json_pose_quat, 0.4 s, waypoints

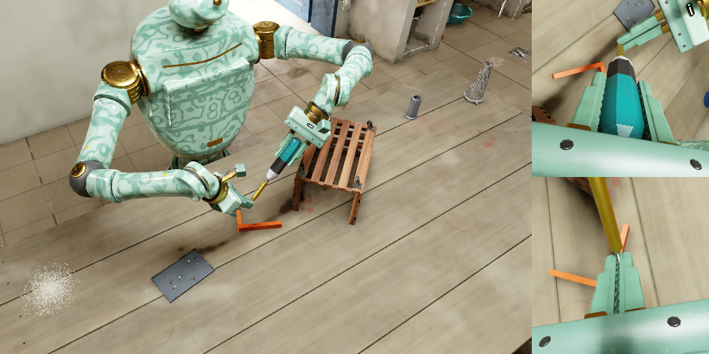R 541 -90 168, 0 65 -76, 100 -1 0, 2. L 543 25 281, -1 -66 -75, -70 -53 47, 29. Base. Camera 1195 -448 1038, -59 37 -72, 53 85 1
{"right": {"position": [0.541, -0.090, 0.168], "rotation": [0.245, -0.665, -0.660, -0.247], "gripper": 0.002}, "left": {"position": [0.543, 0.025, 0.281], "rotation": [0.329, 0.864, -0.357, 0.131], "gripper": 0.029}, "base": [0.000, 0.000, 0.000]}

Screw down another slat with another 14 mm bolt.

{"right": {"position": [0.541, -0.089, 0.169], "rotation": [0.246, -0.665, -0.660, -0.248], "gripper": 0.000}, "left": {"position": [0.543, 0.021, 0.279], "rotation": [0.331, 0.863, -0.357, 0.132], "gripper": 0.000}}
